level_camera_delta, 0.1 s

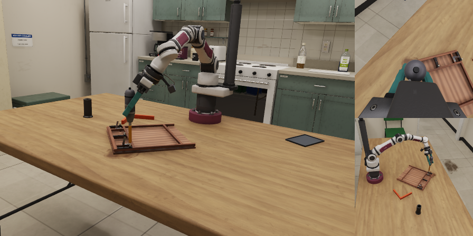R -160 250 980, -53 84 3, 3 -2 100, 35. Camera 406, 1 26 96, 100 -5 0

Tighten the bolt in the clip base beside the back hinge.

R500502500500500500490
